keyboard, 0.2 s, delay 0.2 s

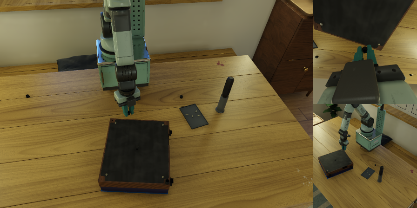R -84 807 704, 0 100 0, -87 0 -50, 16. Camera 973, 3 73 68, 100 -5 0

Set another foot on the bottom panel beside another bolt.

> a20 f8 w5 e3 x16
